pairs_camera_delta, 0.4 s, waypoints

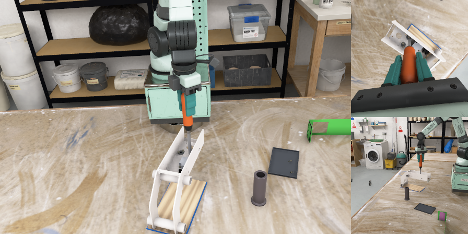R 34 -25 993, 8 84 54, 47 44 -76, 30. Camera 1579, -8 -84 -54

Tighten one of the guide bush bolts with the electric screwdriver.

position x=-2 y=-1 z=+1 rotation rx=-0.7 ry=-8.0 rz=-5.1 grip=-30
